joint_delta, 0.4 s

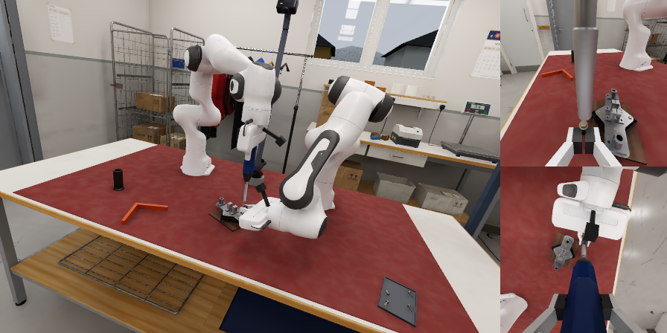R joints 38 16 8 97 -3 67 -43, 510 94 330, 0 0 -100, 100 0 0, 34. L joints -19 35 27 126 72 70 26, 512 103 124, -22 -96 -17, -98 22 0, 3. Camera 1262 304 576, -90 -25 -35, -31 94 13

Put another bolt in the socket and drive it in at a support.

R500500500502500498500490 L500500500501500499499498
